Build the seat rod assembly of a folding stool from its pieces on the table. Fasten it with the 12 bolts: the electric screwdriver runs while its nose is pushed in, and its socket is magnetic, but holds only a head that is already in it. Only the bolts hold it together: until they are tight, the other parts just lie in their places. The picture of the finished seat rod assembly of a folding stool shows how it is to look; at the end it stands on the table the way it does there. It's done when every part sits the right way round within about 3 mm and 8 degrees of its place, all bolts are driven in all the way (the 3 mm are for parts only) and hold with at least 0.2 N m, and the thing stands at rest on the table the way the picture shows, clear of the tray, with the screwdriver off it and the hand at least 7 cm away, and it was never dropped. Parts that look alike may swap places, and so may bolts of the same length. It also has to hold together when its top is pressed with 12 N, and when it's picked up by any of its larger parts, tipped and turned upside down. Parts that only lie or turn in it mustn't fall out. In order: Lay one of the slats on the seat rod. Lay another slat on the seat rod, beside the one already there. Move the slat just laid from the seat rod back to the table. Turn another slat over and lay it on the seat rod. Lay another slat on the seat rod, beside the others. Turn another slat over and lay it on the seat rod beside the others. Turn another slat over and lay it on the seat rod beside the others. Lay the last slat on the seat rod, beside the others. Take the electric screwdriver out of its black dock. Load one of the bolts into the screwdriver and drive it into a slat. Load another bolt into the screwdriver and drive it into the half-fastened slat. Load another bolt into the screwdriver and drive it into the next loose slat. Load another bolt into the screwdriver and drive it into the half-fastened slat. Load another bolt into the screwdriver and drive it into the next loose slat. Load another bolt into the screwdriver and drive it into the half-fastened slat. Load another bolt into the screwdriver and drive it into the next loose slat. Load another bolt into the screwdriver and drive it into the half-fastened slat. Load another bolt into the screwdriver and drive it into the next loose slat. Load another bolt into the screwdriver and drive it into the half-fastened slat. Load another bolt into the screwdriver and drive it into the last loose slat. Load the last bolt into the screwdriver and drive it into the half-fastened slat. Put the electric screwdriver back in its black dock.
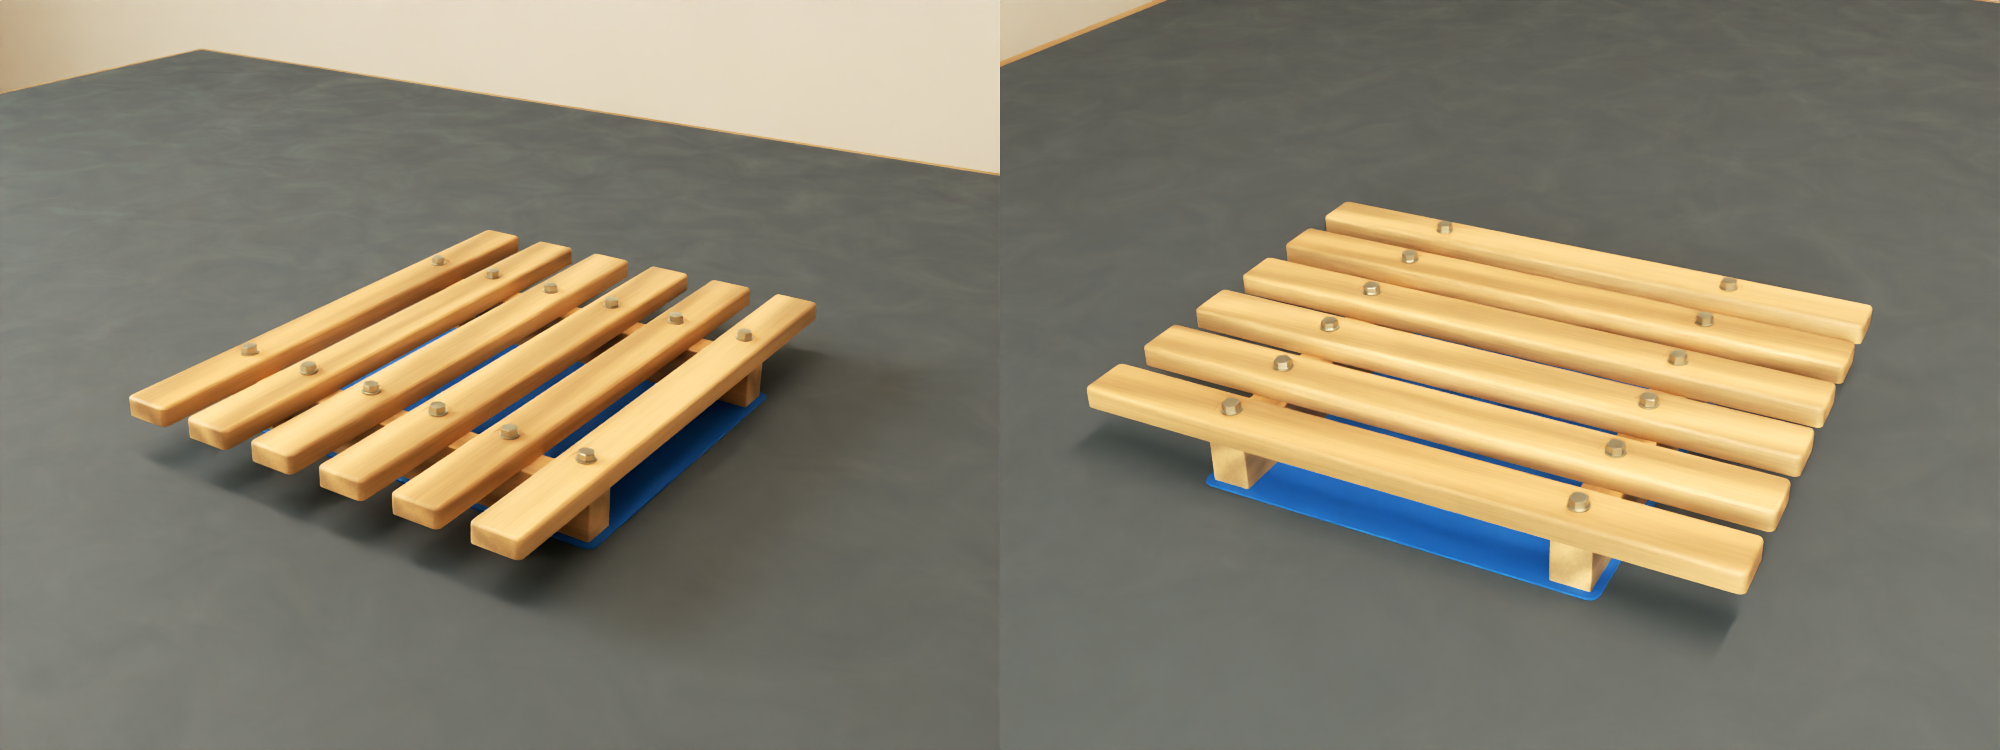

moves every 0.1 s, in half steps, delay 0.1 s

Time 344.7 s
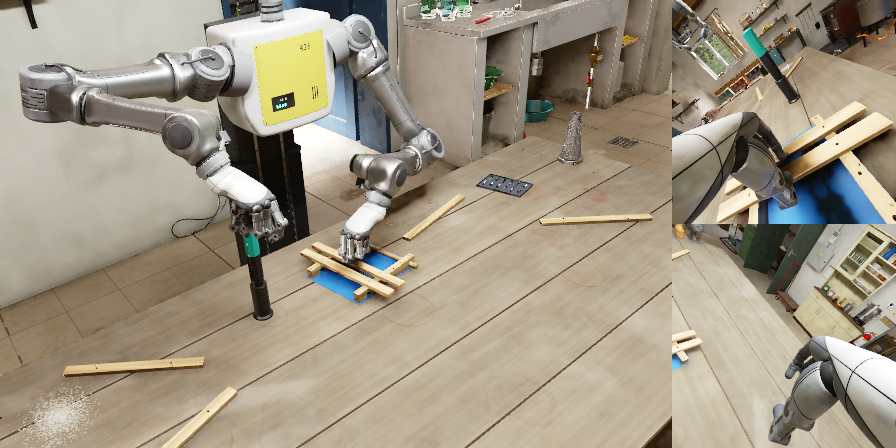C530 R455641490505600504589497454026t515522622i517580624m507547580r490543572e352579539 L499706561496600496567506574009t517467622i518432624m507453580r489457571e552677662

L499502502506500494500t501494500i500505500
L501504503502500497500t501494500i500505500
L502504504t501495500i500505500
L501504503t501495500i501506500
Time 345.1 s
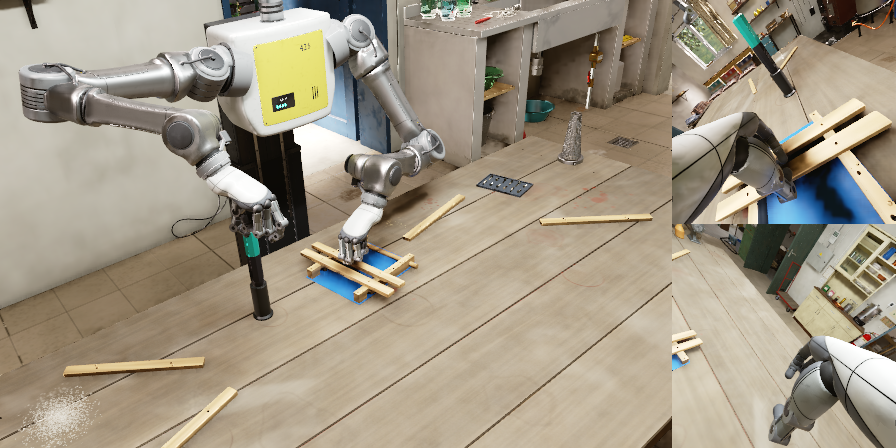C530 R455641490505600504589497454026t515522622i517580624m507547580r490543572e352579539 L499707561501600501567498574000t518461623i519438624m507453580r489457571e552675658

L502506501t501495500i500500499
L502506501t500498500i500502499
L503506502t501495498i501506497m500500498r500500499
L504504505t501491496i502511495m500500496r500500497
